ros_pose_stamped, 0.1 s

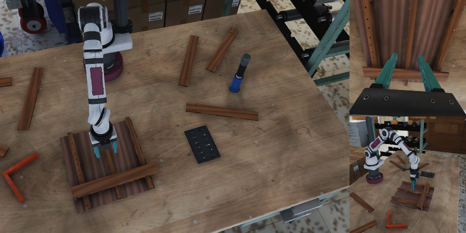R 450 -85 85, 0 1 -100, -2 100 1, 50. Camera 1003 -117 1210, -47 24 -85, 32 94 8
pose: {position: {x: 0.4495, y: -0.0852, z: 0.0846}, orientation: {x: 0.012, y: -1.000, z: -0.003, w: 0.000}}
gripper: {position: 0.0500}

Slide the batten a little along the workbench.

pose: {position: {x: 0.4502, y: -0.0839, z: 0.0742}, orientation: {x: 0.012, y: -1.000, z: -0.002, w: 0.002}}
gripper: {position: 0.0410}
